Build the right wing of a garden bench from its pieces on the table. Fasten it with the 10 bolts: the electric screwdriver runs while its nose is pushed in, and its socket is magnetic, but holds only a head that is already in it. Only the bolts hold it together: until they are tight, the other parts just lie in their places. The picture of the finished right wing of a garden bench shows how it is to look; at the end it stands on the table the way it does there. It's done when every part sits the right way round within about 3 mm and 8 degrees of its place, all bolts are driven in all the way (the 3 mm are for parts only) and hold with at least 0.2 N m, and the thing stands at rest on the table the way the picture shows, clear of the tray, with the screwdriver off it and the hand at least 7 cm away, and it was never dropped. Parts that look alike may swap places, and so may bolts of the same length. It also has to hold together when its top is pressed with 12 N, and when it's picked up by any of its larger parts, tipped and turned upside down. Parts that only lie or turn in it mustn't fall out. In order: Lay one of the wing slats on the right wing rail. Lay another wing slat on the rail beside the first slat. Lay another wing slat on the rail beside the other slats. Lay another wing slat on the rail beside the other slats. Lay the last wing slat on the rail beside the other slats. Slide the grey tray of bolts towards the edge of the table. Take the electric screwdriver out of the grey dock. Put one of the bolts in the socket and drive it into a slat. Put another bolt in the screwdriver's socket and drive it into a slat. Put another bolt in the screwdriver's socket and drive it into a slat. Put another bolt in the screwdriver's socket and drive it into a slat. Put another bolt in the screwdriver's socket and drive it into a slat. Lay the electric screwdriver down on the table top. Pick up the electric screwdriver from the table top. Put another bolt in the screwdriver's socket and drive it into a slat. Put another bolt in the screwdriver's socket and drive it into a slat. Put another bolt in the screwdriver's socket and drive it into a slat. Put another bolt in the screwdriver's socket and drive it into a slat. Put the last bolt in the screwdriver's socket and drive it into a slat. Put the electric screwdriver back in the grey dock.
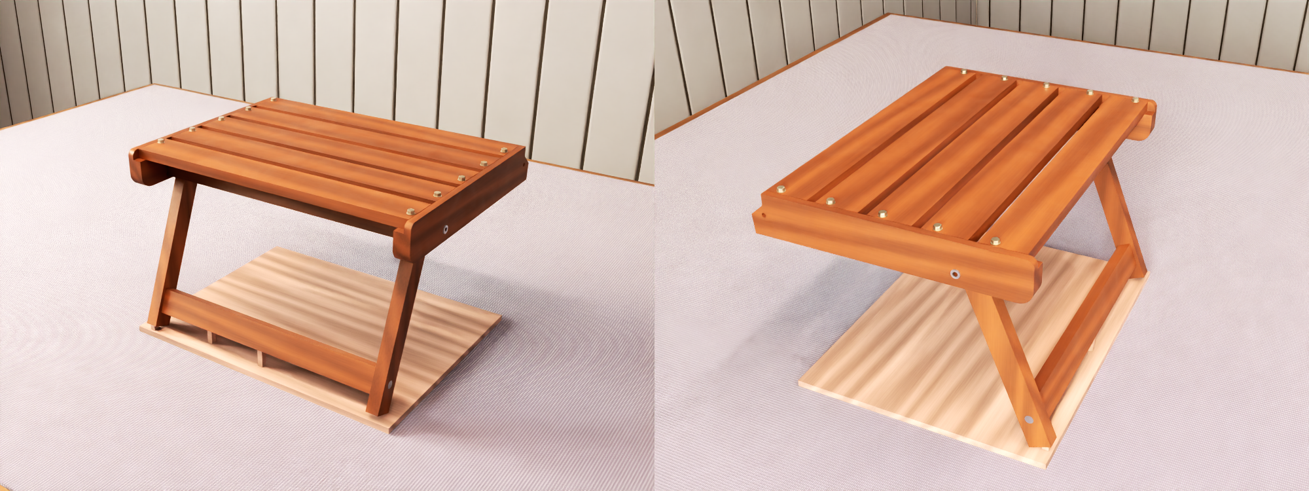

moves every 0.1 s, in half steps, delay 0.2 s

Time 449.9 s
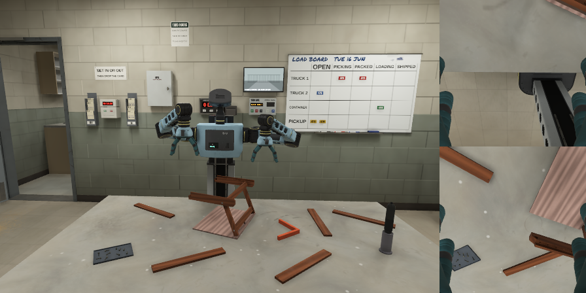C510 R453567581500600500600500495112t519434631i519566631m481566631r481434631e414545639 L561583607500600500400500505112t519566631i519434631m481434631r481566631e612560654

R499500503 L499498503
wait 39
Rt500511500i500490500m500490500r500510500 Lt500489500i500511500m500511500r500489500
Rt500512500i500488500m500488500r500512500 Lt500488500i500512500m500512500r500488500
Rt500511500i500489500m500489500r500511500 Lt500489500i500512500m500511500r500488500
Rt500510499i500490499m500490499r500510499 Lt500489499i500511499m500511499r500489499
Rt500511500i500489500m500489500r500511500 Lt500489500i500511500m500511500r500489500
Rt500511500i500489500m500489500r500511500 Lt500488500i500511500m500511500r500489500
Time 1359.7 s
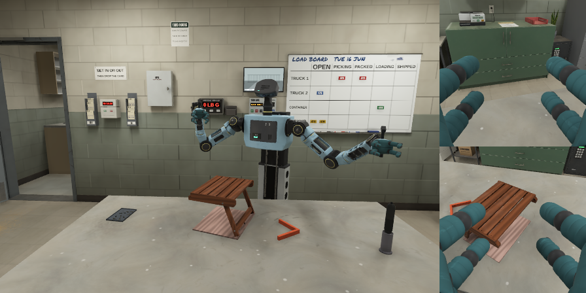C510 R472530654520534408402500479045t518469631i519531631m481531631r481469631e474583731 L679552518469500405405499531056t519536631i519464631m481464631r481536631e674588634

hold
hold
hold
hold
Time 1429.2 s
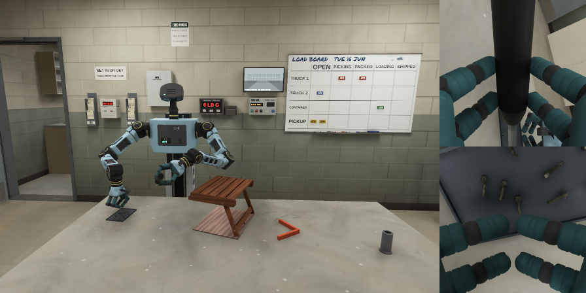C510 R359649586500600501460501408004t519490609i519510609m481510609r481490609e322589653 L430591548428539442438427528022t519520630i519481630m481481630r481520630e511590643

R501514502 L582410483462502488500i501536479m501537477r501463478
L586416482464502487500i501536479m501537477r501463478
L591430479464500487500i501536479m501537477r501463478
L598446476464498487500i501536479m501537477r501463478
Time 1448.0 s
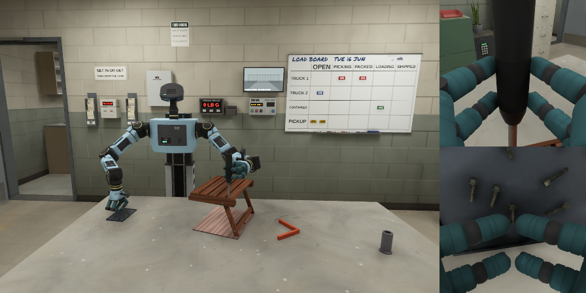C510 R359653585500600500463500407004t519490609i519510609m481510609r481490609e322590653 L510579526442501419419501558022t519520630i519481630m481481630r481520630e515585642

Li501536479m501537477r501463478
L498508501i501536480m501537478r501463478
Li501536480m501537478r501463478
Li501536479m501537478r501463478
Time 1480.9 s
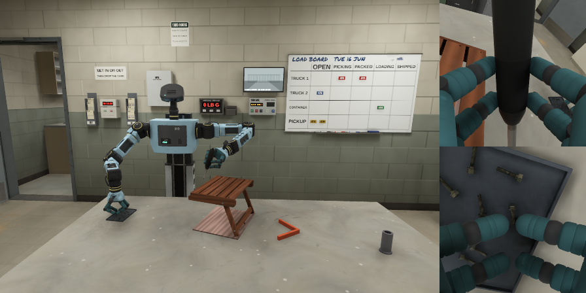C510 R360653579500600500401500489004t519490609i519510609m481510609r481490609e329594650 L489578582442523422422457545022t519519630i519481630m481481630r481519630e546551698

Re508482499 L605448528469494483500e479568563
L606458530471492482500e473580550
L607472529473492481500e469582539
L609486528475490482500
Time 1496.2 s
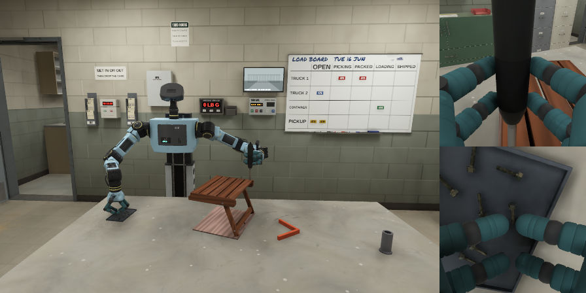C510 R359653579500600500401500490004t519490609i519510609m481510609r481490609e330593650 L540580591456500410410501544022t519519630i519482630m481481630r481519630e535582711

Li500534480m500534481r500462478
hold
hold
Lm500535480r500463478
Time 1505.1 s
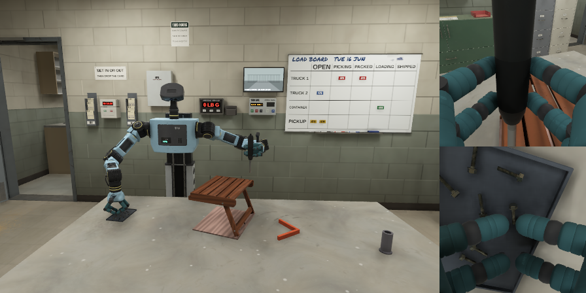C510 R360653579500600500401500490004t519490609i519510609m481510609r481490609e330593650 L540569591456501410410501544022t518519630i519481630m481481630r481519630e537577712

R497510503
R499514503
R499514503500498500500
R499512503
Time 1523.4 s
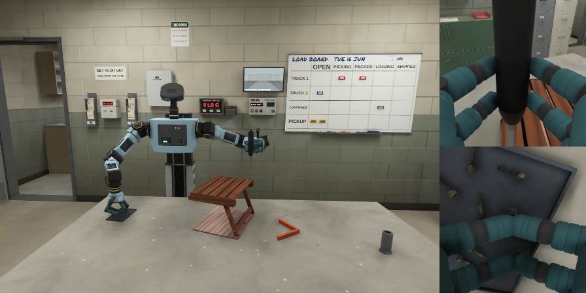C510 R360654579500600501401500488000t519496608i519505608m481505608r481494609e330593650 L540561591456501410410501544022t518519630i519481630m481481630r481519630e539574712

Li499535480m499536479r499464478
Li499535479m499537478r499464478
Li499535479m499537478r499464478
Li499535479m499537478r499464478
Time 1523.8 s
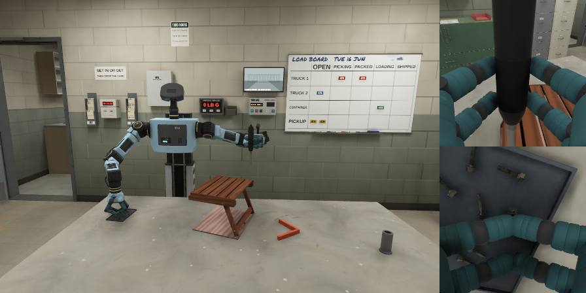C510 R360654579500600501401500488000t519496608i519505608m481505608r481494609e330593650 L540556591456501410410501544022t518519630i519481630m481481630r481519630e539572711

Li499535480m499536478r499464478
Li499535480m499536478r499464478
Li499535480m499537478r499464478
L496494500501502502500i499535479m499537478r499464478
L488486492503506503500i499535479m499537478r499464478
L475478482507512506500i499535479m499537478r499464478
L460468471513516510500i499535480m499537478r499464478
L440462460519522514500i499535480m499537478r499464478
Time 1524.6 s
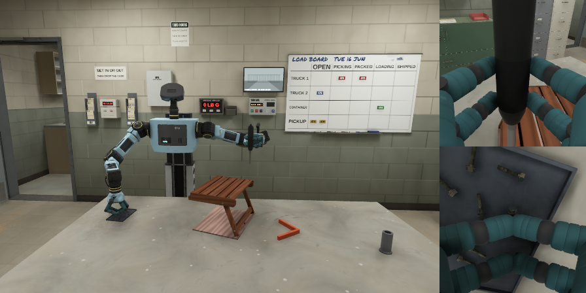C510 R360654580500600501401500488000t519496608i519505608m481505608r481494609e330593650 L539555590454501411411499546022t518519630i519481630m481481630r481519630e540572711

L418458450525530518500i499535479m499537478r499464478
L393458441530536520500i499535479m499537478r499464478e527424413
L368460434538540523500i499535479m499537478r499464478
L340470433549546523500i499535479m499537478r499464478
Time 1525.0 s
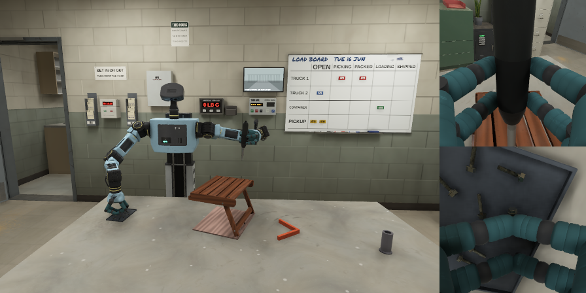C510 R360654579500600501401500488000t519496608i519505608m481505608r481494609e330593650 L526549581439508421421483559022t518519630i519481630m481481630r481519630e545562698

L313480437559550523500i499535479m499537478r499464478e493432353
L293492446568554522500i499535479m499537478r499464478e473454338
Re502504499 L280504460572554517500i499535479m499537478r499464478e453482329
L272516478576554511500i499535479m499537478r499464478e430506328
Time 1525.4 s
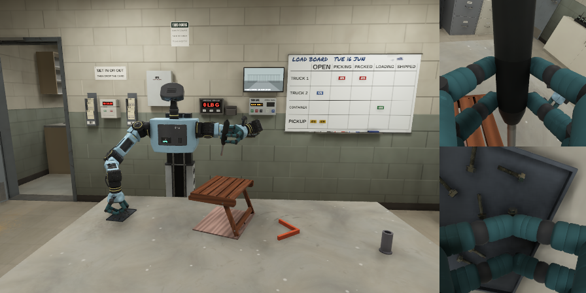C510 R360655579500600501401500488000t519496608i519505608m481505608r481494609e330594650 L497545570418520447444452568021t518519630i519481630m481481630r481519630e545549675

Re506492500 L274524499577552507500i499535479m499537478r499464478e413526337
L282530517572548500500i499535479m499537478r499464478e396538350
Re504490498 L288530532568544496500i499535479m499537478r499464478e384544368
L299532547562540492500i499535479m499537478r499464478e377548387
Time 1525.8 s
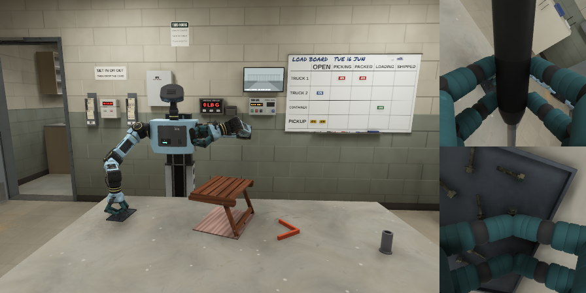C510 R359654579500600501401500488000t519496608i519505608m481505608r481494609e330595650 L462549568406530482465425556021t518519630i519481630m481481630r481519630e536550653

L310526560554538490500i499535479m499537478r499464478e373548408
L329524567547532489500i499535479m499537478r499464478e377548428
L350518571540528488500i499535479m499537478r499464478e384544446
L375514569532524489500i499535479m499537478r499464478e398538463
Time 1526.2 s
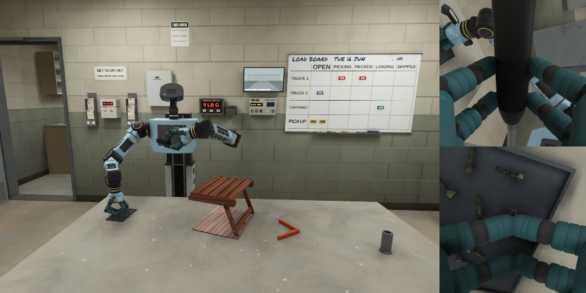C510 R359654579500600501401500488000t519496608i519505608m481505608r481494609e330593650 L424555577408535521472409530021t518519630i519481630m481481630r481519630e511559630

L400508561524520490500i499535479m499537478r499464478e413532473
L426504551517514493500i499535479m499537478r499464478
L451502538511510495500i499535479m499537478r499464478e450518490
L474500522i499535479m499537478r499464478
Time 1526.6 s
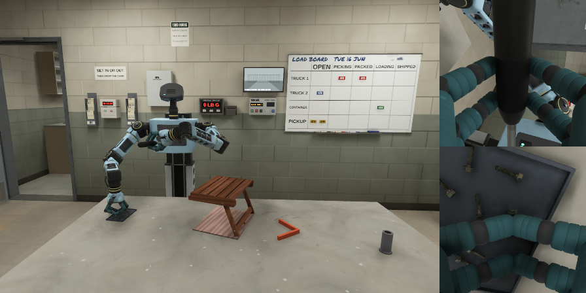C510 R359655579500600501401500488000t519496608i519505608m481505608r481494609e330594650 L405557588414535538469407518021t518519630i519481630m481481630r481519630e496565624

Li498535479m499537478r499464478
L500498504i498535479m499537478r499464478
Li498535479m499537478r499464478
Li498535479m499537478r499464478
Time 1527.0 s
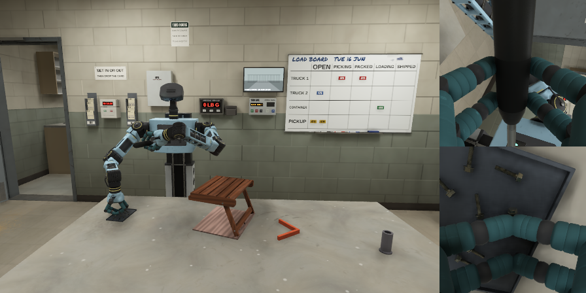C510 R359654579500600501401500488000t519496608i519505608m481505608r481494609e330593650 L402557590416535541469406517021t518519630i519481630m481481630r481519630e493567624

L502498504i498535479m499537478r499464478
Lt501478491i498535480m498537478r499464478
Li498535480m498537478r499464479
Li498535479m498537478r498464478
Li498535479m498537478r499464478
Li498536479m499537478r499464478
Li499536479m499537478r499464478
Li499536479m499537478r499464478
Li499536479m499537478r499464478
Li499536479m499537478r499464478
Li499536479m499537478r499464478
Li499536479m499537478r499464478
Li499536479m499537478r499464478
Li499536479m499537478r499464478
Li499536479m499537478r499464478
Li499536479m499537478r499464478
Li499536479m499537478r499464478
Li499536479m499537478r499464478
Li499536480m499537478r499464479
Li499536480m499537478r499464479
Li499536479m499537478r499464478
Li499536479m499537478r499464479
Li499536479m499537478r499464479
Li499536479m499537478r499464479
Li499536479m499537478r499464479
Li499536479m499537478r499464479
Li499536479m499537478r499464479
Li499536479m499537478r499464479
Li499536479m499537478r499464479
Li499536479m499537478r499464479
Li499536479m499537478r499464479
Li499536479m499537478r499464479
Li499536479m499537478r499464479
Li499536479m499537478
Li499536479m499537478
Lt499478491i499536479m499537478
Li499536479m499537478
Lm499537478
Lt500478491i499536479m499537478
Li499536479r499464479
Li499536479r499464479
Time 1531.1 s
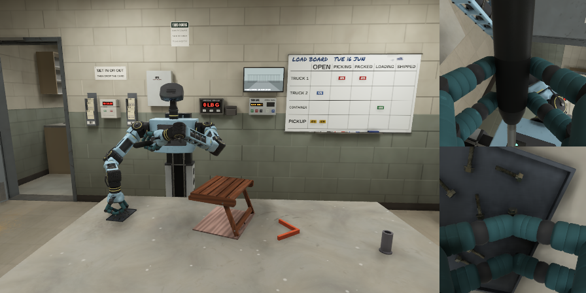C510 R359654579500600501401500488000t519496608i519505608m481505608r481494609e330593650 L402557590416535541469406517022t519519630i519481630m481481630r481519630e493567624

Li499536479m499537478r499464479
Li499536479m499537478r499464479
Lr499464479
Lr499464479
Lr499464479
Lr499464479
Lr499464479
Lr499464479
Lr499464479
Lr499464479
Lr499464479
Lr499464479
L501500502r499464479
L499508498499496498500r499464479
L498522494500492496500r499464479
L496542486500486494500r499464479
L493562479501478491500r499464479
L492580471500472489500r499464479
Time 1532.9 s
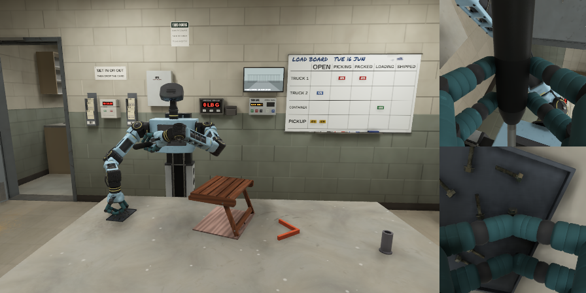C510 R359654579500600501401500488000t519496608i519505608m481505608r481494609e330593650 L401561589415537537466407515022t519519630i519481630m481481630r481519630e494568624

R501496502 L490594465499468487500r499464479
R501492502 L489602463499466487500i499536478r499464479
R502484504 L488606462499464487500i499536478m499537477r499464479
R502472506 L488608462500462485500i499536478m499537477r499464479
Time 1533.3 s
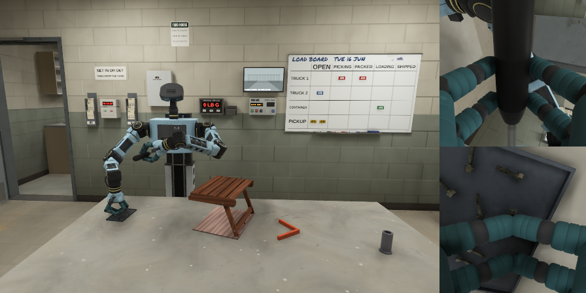C510 R359654579500600501401500488000t519496608i519505608m481505608r481494609e330593650 L400574584413542525459409510022t519519630i519481630m481481630r481519630e495572626

R503464512500496500500 L488606462498462486500i499536478r499464479e506524510
R507458523500490500500 L486606462499462487500r499464479
R515458541500482500500 L487606464498462490500r499464479
R524460564500474500500 L487606464499460492500r499464479
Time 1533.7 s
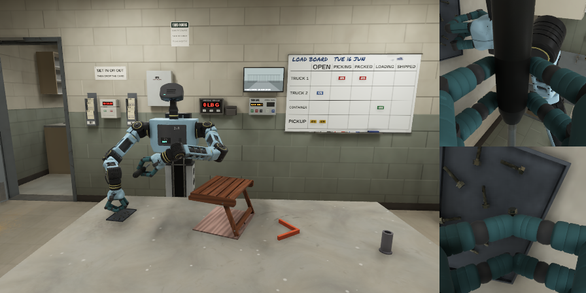C510 R360649581500600501401500486000t519496608i519505608m481505608r481494609e328593651 L397596575413550504450413498022t519519630i519481630m481481630r481519630e497578629

R531466580500468500500 L487606464499460492500r499464479
R538472586502464499500t500502499i500495497m500495497r500505497 L486606462499460492500r499464479
R538478580503464501500t500501500i500497498m500496498r500504498 L485604463497462493500i499536478r499464479
R534484560503470501500 L485602465497462493500i499536478r499464479e465522504
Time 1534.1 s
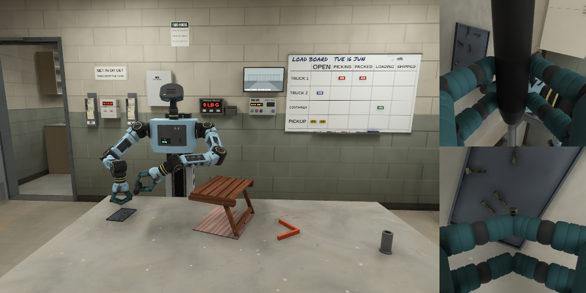C510 R365643592500600499405500469000t519496608i519505608m481505609r481494609e322593657 L395614568417554485447416487021t519519630i519481630m481481630r481519630e495583631

R526486537502478499500t500501499 L484594472498466494500i499536478r499464479
R520492518502488499500 L483580485498472494500i499536478r499464479
R513496505 L481562501498478496500i499536478r499464479
Rt500502499 L483540516i499536478r499464479
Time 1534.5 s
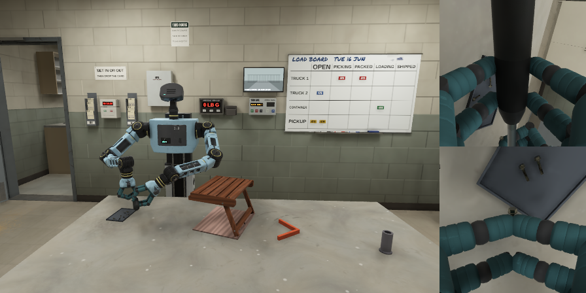C510 R369640600500600500410500456000t519496608i519505608m481506609r481494609e320594659 L392630562423557470448418478021t519519630i519481630m481481630r481519630e490586631

L486520523i499536478r499464479
R503498501 L490510524i499536478r499464479
L492504518500498500500i499536478r499464479
Li499536478r499464479
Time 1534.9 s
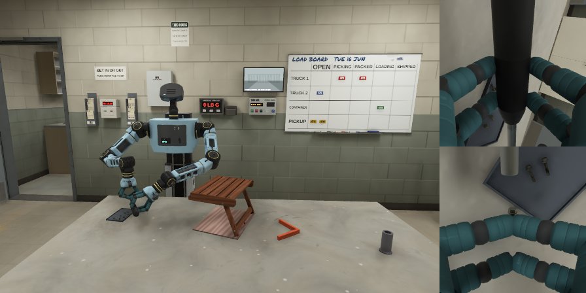C510 R370640600500600500411500455000t519496608i519505608m481506609r481494609e321594658 L389637564426557464449418475021t519519630i519481630m481481630r481519630e487590633

R501498502 Li499536478r499464479
Li499536478m499537477r499464479
Li499536478m499537477r499464479
Li499536478m499537477r499464479
Li499536478m499537477r499464479
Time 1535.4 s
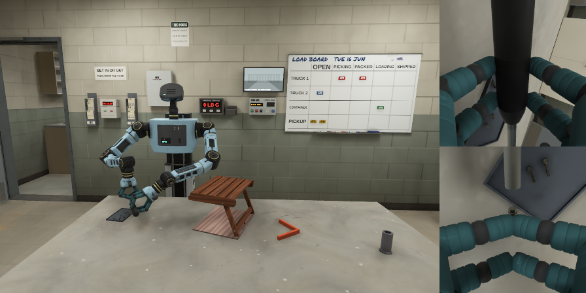C510 R370640600500600500411500455000t519496608i519505608m481506609r481494609e321594658 L388638565427557464449418474021t519519630i519481630m481481630r481519630e487590633

Li499536478m499537477r499464479
Li499536478m499537477r499464479
Li499536478m499537477r499464479
Li499536478m499537477r499464479
Li499536478m499537477r499464479
Li499536478m499537477r499464479
Li499536478m499537477r499464479
Li499536478m499537477r499464479
Li499536478m499537477r499464479
Li499536478m499537477r499464479
Li499536478m499537477r499464479
Li499536478m499537477r499464479
Li499536478m499537477r499464479
Li499536478m499537477r499464479
Li499536478m499537477r499464479
Li499536478m499537477r499464479
Li499536478m499537477r499464479
Li499536478m499537477r499464479
Li499536478m499537477r499464479
Li499536478m499537477r499464479
Li499536478m499537477r499464479
Li499536478m499537477r499464479
Li499536478m499537477r499464479
Li499536478m499537477r499464479
Li499536478m499537477r499464479
Li499536478m499537477r499464479
R503498501 Li499536478m499537477r499464479
R504498498 Li499536478m499537477
R504498494 Li499536478m499537477
R505498491 Li499536478m499537477
R506498489 Li499536478m499537477
R507500491 Li499536478m499537477
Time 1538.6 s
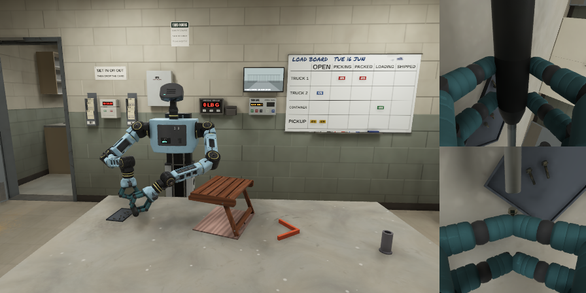C510 R371640599500600500411500455000t519496608i519505608m481506609r481494609e322594657 L388637565427557464449418474021t519519630i519481630m481481630r481519630e487590633

R506500493 Li499536478m499537477r499465479
R504498494 Li499536478m499537477r499465479
R504498494 Li499536478m499537477r499465479
Li499536478m499537477
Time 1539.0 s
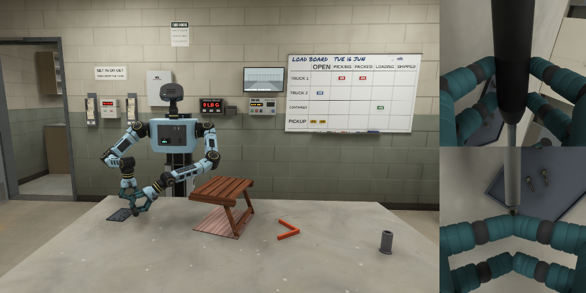C510 R371640597500600501411500455000t519496608i519505608m481506609r481494609e323594656 L388637565427557464449418474021t519519630i519481630m481481630r481519630e487590633

R505498496 Li499536478m499537477
R505498496 Li499536478m499537477r499465479
R505498496 Li499536478m499537477r499465479
R505498496 Li499536478m499537477r499465479
